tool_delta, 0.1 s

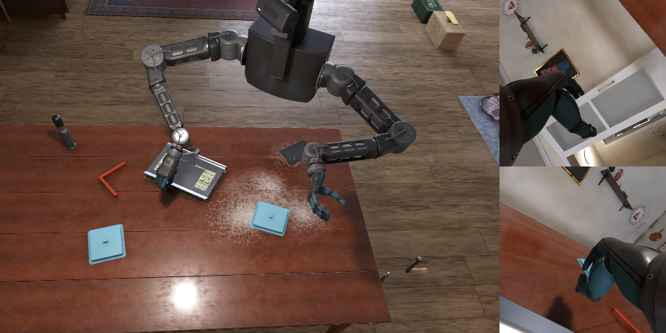R -242 1306 833, -17 91 -39, -34 -42 -84, 2, tips 17 34 106, 18 60 108, 7 43 74, -10 40 66. L 370 1058 623, 68 1 -74, 74 0 68, 75, tips 15 -2 125, 21 -92 126, 4 -92 126, -13 -93 122. Base. Camera 1419, 6 80 59, 100 -8 0

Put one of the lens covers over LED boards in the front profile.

R499500500500500500501t500500501i500500500m500501499r500500500 L500499500500500500499t500499499i500500500m500500500r500500500 B500500507
